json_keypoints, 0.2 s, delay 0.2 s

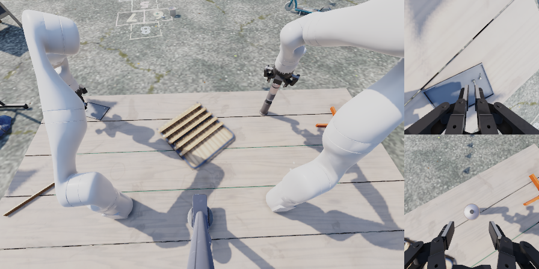R 512 -362 253, 36 -21 -91, -51 -86 0, 63. L 576 614 65, 8 18 -98, 67 72 19, 10. Camera -92 -3 811, 52 -2 -85, -4 -100 0
{"right": {"points": [468.9, -336.7, 362.0, 533.3, -326.6, 253.1, 491.5, -397.7, 253.0]}, "left": {"points": [566.5, 593.0, 182.2, 586.4, 625.3, 67.4, 566.4, 603.7, 61.7]}}

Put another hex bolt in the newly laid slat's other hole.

{"right": {"points": [468.8, -336.8, 362.1, 533.2, -326.7, 253.2, 491.4, -397.8, 253.2]}, "left": {"points": [569.0, 598.4, 168.0, 589.6, 634.0, 54.2, 572.1, 610.6, 47.7]}}
